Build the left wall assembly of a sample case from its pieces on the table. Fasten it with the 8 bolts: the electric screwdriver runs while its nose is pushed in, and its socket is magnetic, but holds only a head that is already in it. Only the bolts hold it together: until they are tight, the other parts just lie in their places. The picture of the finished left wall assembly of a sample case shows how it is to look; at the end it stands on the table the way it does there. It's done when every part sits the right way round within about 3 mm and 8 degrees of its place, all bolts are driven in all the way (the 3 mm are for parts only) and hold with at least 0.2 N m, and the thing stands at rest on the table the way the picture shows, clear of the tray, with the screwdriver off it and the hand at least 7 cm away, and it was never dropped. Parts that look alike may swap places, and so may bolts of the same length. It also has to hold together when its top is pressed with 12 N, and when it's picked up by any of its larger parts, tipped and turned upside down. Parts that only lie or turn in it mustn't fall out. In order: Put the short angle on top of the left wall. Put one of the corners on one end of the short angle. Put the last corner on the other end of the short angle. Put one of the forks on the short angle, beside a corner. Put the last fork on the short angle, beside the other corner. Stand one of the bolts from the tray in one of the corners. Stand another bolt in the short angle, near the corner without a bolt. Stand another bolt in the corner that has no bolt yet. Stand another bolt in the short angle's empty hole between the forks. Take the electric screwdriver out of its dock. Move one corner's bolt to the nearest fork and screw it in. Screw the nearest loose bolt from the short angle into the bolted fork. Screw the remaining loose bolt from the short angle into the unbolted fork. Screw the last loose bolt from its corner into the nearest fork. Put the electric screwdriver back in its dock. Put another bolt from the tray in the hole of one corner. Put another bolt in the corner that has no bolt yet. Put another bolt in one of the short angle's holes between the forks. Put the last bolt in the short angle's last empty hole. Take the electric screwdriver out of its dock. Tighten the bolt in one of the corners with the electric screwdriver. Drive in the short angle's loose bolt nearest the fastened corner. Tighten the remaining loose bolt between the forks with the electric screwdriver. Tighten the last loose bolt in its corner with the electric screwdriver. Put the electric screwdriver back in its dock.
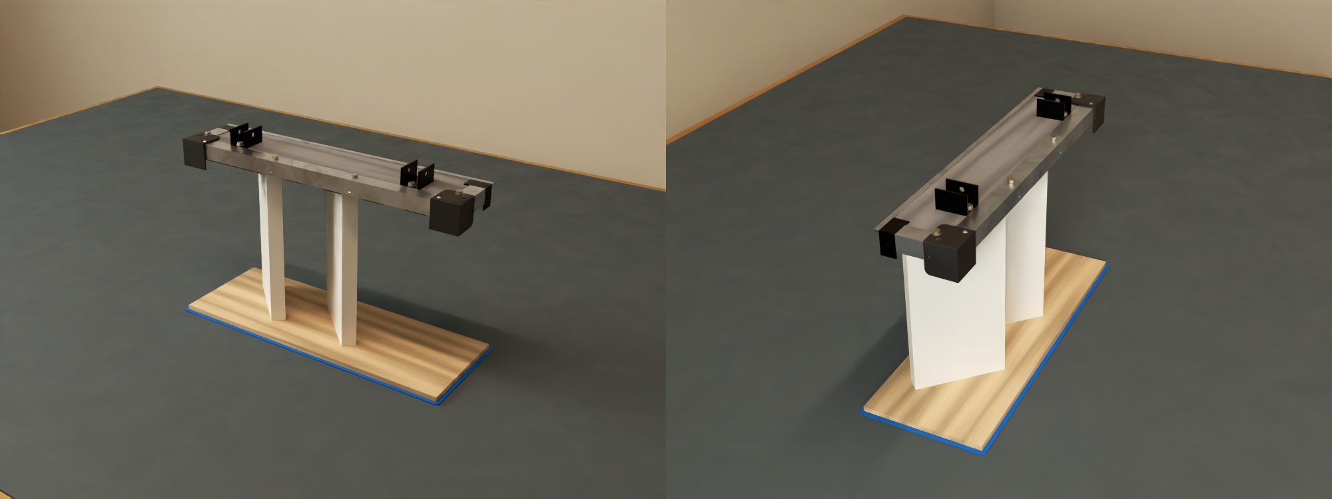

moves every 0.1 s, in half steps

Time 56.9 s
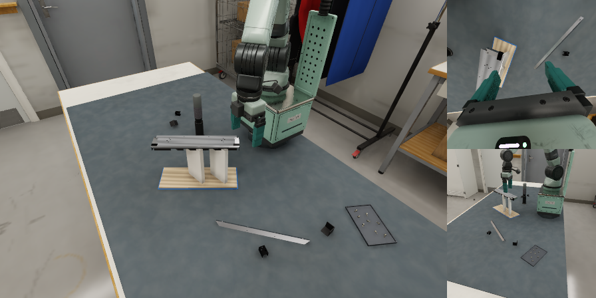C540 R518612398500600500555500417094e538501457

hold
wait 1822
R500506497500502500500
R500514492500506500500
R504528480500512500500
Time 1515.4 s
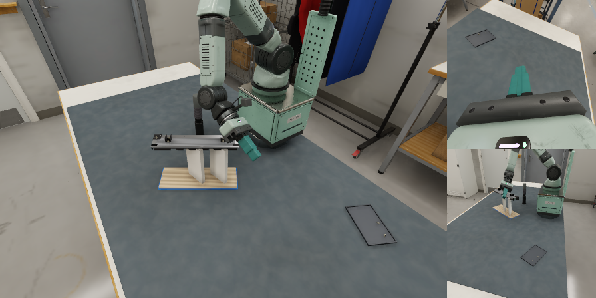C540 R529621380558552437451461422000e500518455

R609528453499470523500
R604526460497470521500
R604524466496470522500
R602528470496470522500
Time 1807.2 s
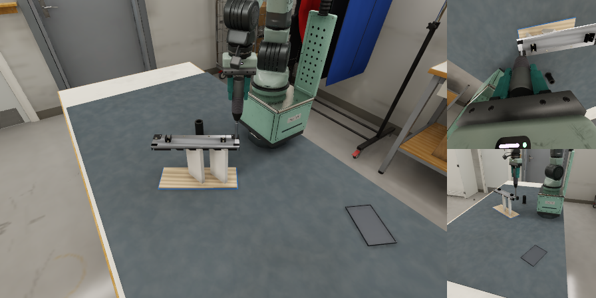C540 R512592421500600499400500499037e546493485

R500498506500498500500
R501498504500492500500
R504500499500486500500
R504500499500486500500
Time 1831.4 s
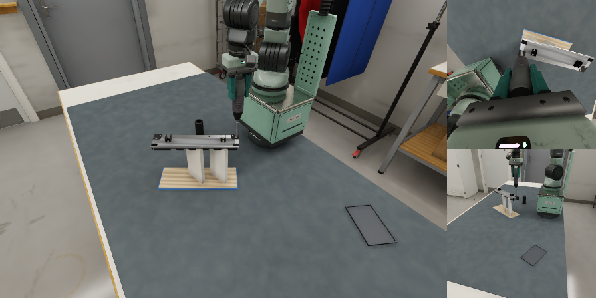C540 R512591422501600499409500458037e546493485

hold
hold
R500498500
hold
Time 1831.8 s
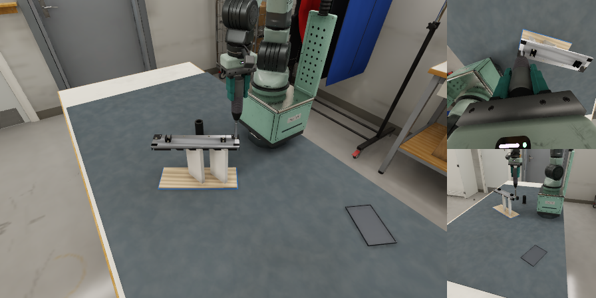C540 R512592421501600499409500458037e546493484

hold
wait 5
R500500500
hold
R500500500
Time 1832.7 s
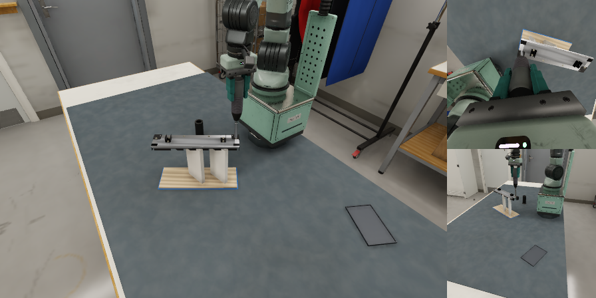C540 R512592421501600499409500458037e546493484

R500500500
R501500501
R503500503
R504500502
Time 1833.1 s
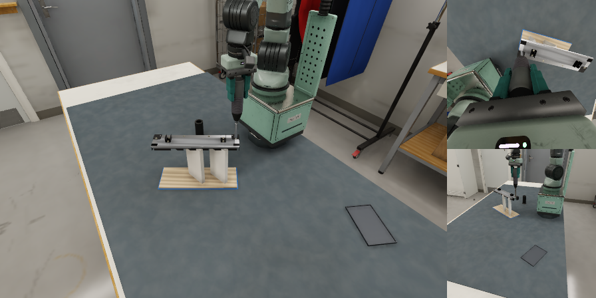C540 R512592421500600498409500458037e546493485

R501498499
R500498497
hold
R497500497500500500500
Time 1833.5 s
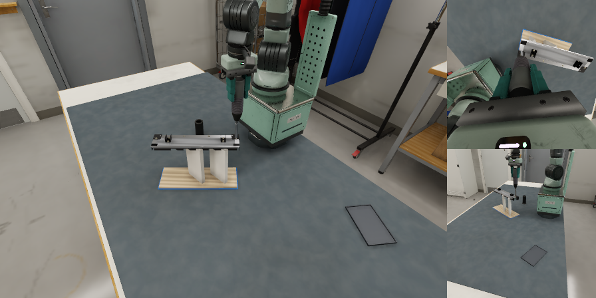C540 R512592421501600499409500458037e546493484

R496500498
R496498501
R497498503
R498498504
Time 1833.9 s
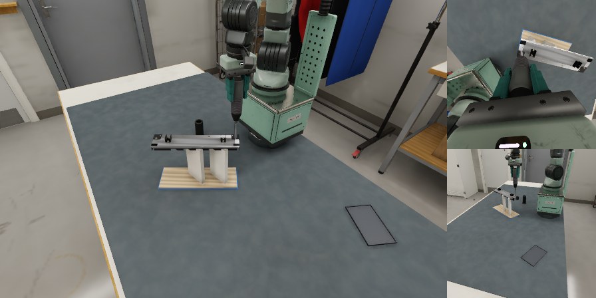C540 R512592421501600499409500458037e546493484

hold
R500498503
R503498503
hold
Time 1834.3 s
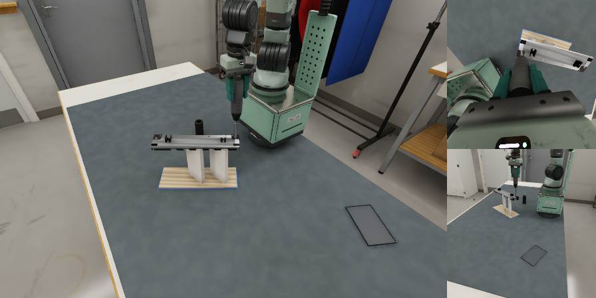C540 R512592422500600499409500458037e546493484

R504498502
R503500500
R503500497
R499500496
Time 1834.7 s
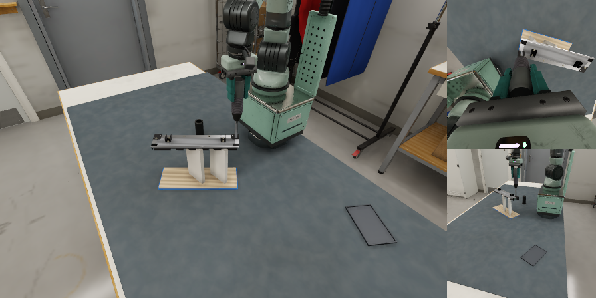C540 R512593422500600499409500458037e546493484

hold
hold
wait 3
R499500499
hold
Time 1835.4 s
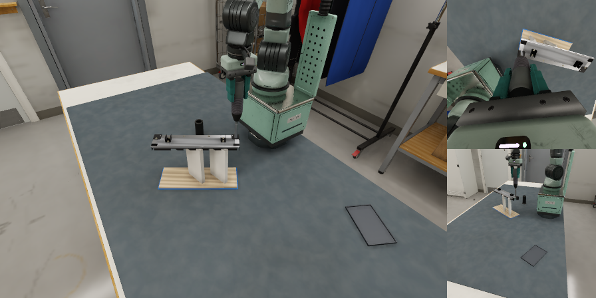C540 R512593421501600499409500458037e546493484

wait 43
R500500500
R499502501
R499504501
R500506500499500501500
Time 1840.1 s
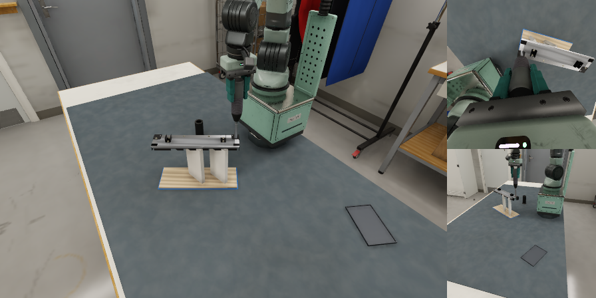C540 R512593421501600499409500458037e546493484

R500508500
R501508499
R499508499
R499508499
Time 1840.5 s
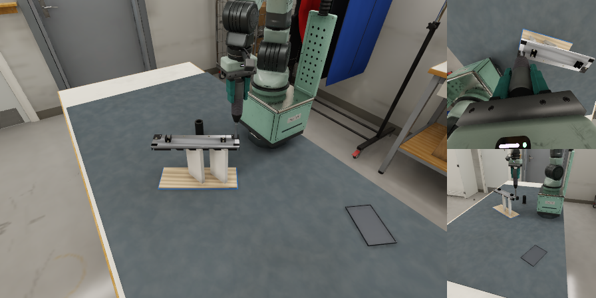C540 R512594421501600499409500458037e546493483

hold
R500508500
hold
hold
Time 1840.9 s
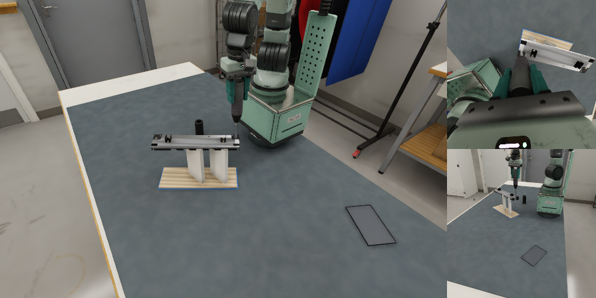C540 R512594421501600499409500458037e546493483

hold
hold
hold
hold
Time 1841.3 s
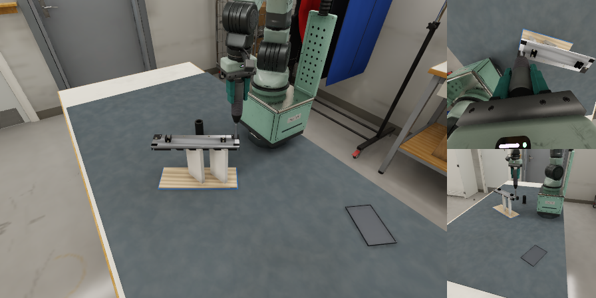C540 R512594421501600499409500458037e546493483

hold
R500508500
hold
hold
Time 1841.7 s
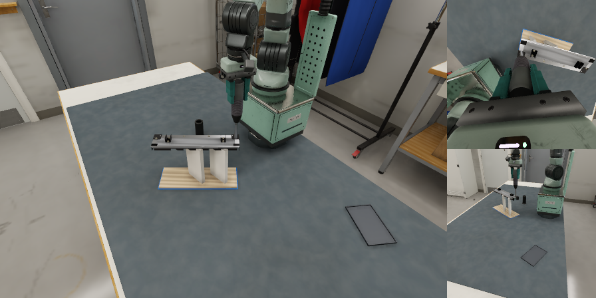C540 R512594421501600499409500458037e546493483

hold
hold
hold
hold
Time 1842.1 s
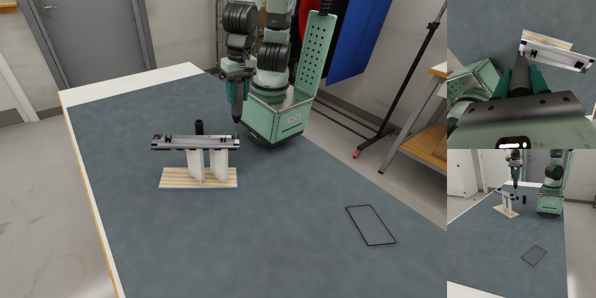C540 R512594421501600499409500458037e546493483

hold
R499506499
hold
hold
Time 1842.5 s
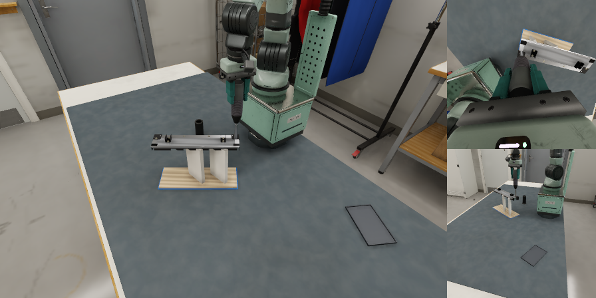C540 R512595421501600499409501458037e545493483

R500506500
hold
hold
hold
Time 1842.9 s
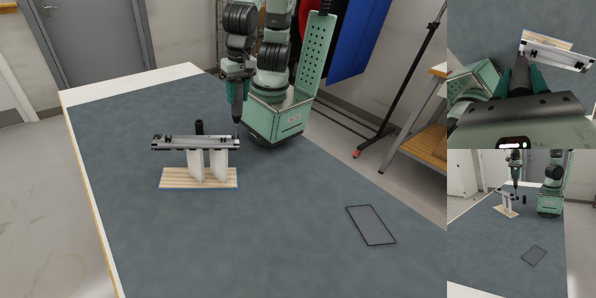C540 R512595421501600499409500458037e545493483

hold
hold
hold
hold
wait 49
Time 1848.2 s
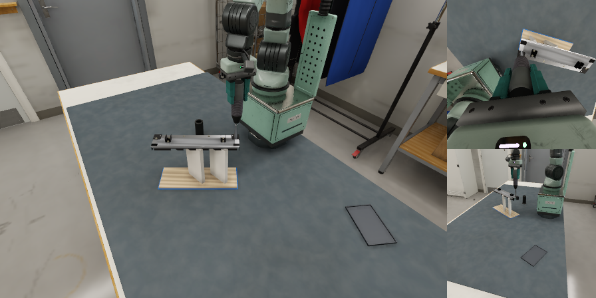C540 R512595421501600499409500458037e545493483

hold
hold
hold
hold
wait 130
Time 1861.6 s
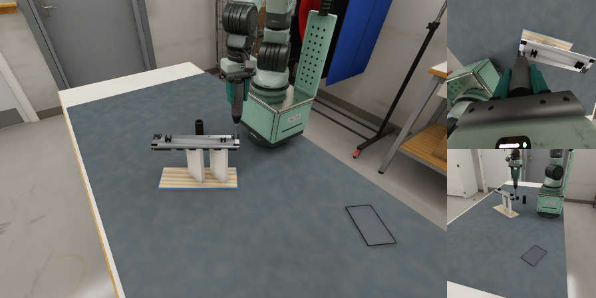C540 R512595421501600499409500458037e545493483

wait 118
R500502500
R500494500
R500480500
R500462500
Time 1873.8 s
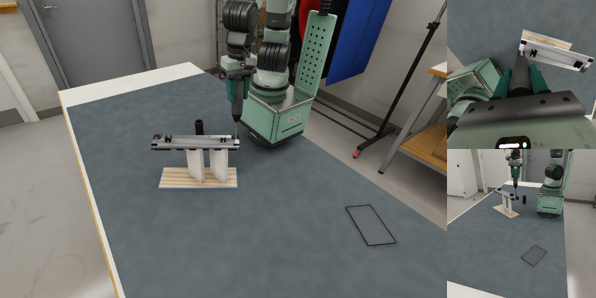C540 R512592421500600499409500458037e546493484

R490442509
R470434530
R452440551
R441452566
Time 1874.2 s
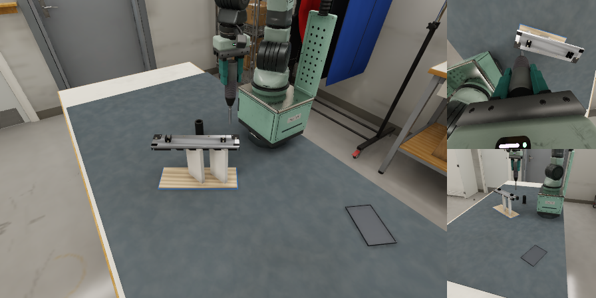C540 R505580429500600498409500458037e548493491

R435466577
R433482587
R436498590
R439514593501500501500
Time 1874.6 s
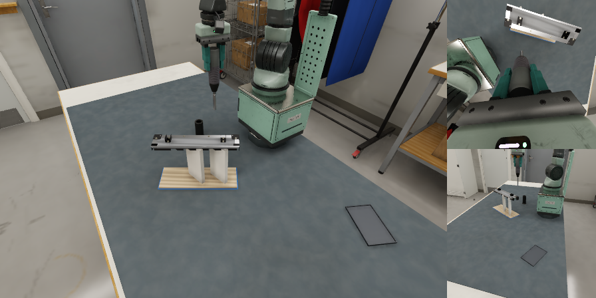C540 R491578446500600498409500458037e550493498

R444528588
R449542587
R456550580
R461560579503500500500
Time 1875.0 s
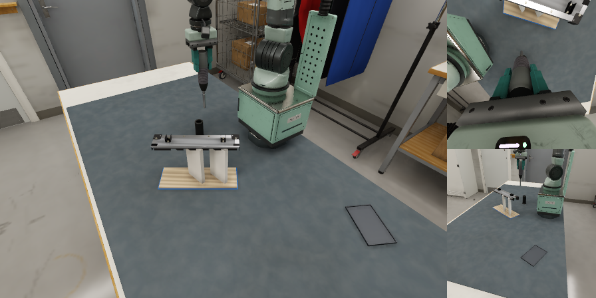C540 R481587464500600498409499458037e548493497

R465568575
R471574569
R474580569
R477582564
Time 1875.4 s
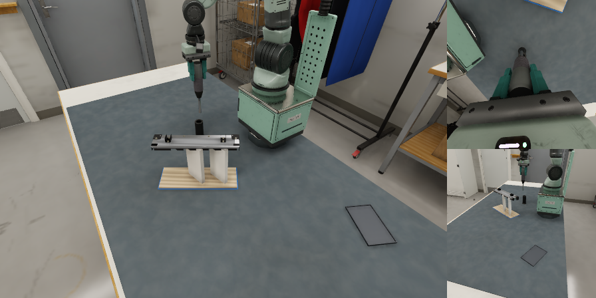C540 R475603478500600499409500458037e540493490

R480578553
R485568535
R493564519
R498562507
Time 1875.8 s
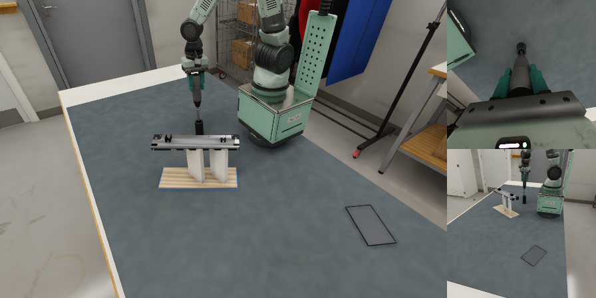C540 R473618484500600499409500458037e527497481

R501564501
R501562501
R501558499
R500552497
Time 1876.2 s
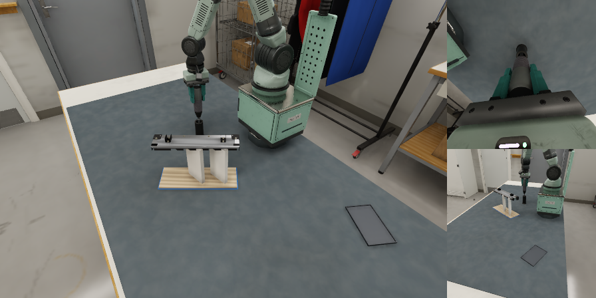C540 R473631484500600499409500458037e515502476

R500544497
R500528500
R500518500
R500508500
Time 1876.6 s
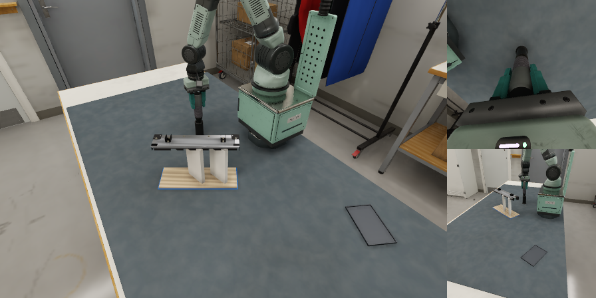C540 R473637484500600499409500458037e508505475

R500504500
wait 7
R500506500
R500510500
R500514500
R500498500
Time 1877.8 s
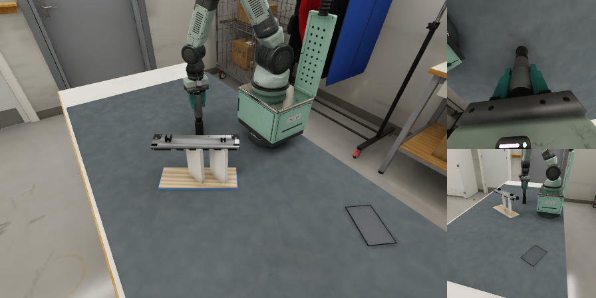C540 R473637484500600499409500458037e508505476

hold
hold
hold
hold
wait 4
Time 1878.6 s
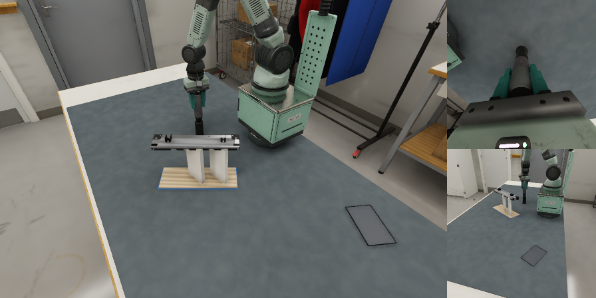C540 R473637484500600500409500458037e508505475

R500498500500500500517
R499500499
hold
hold
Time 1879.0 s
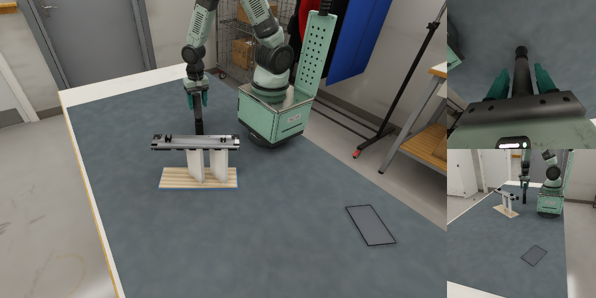C540 R473637484500600500409500458054e508505475

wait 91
R500498500
R500490500
R500480500
R499464499
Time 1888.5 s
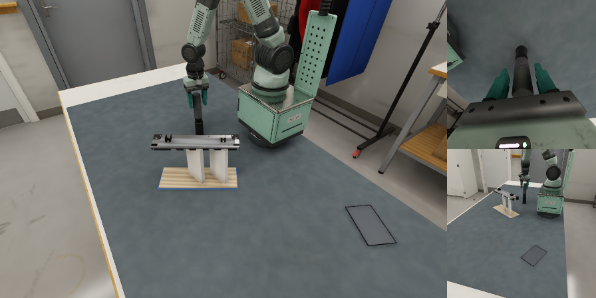C540 R473635484500600499409500458054e510504475

R497450500
R497438500
R499438501
R500448500
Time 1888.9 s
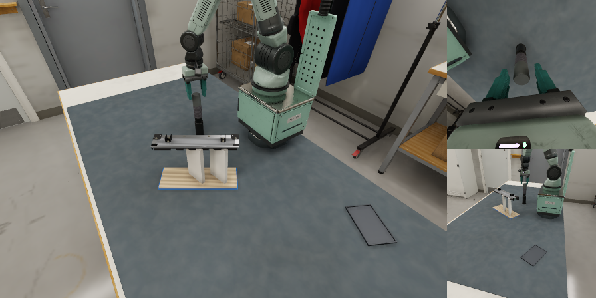C540 R472623484500600499409500458054e520499477

R501462499
R500474500
R500480500
R500488500
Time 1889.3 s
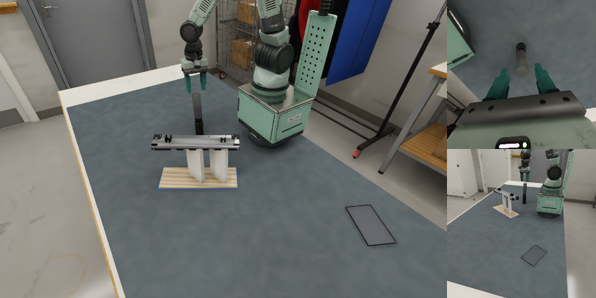C540 R472617484500600500409500458054e526497480

R501492499
hold
hold
hold
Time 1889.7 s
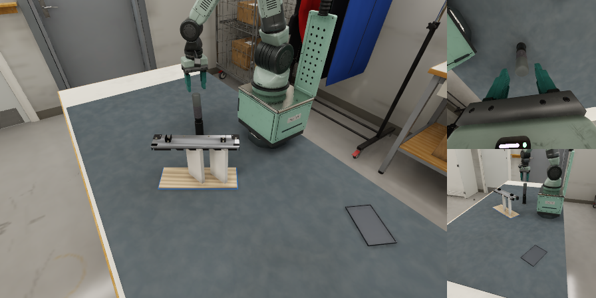C540 R472616484500600500409500458054e527497480

hold
hold
hold
hold
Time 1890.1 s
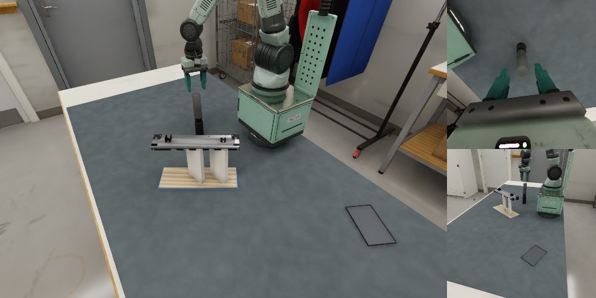C540 R472616484500600500409500458054e527497480

hold
hold
hold
hold
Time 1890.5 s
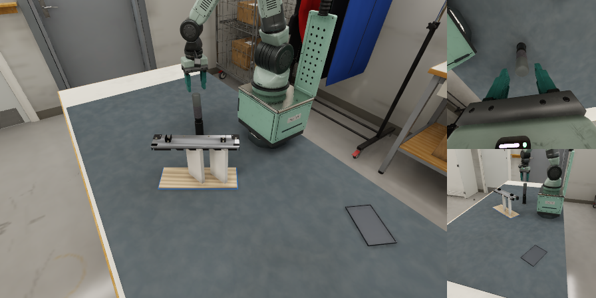C540 R472616484500600500409500458054e527497480

done
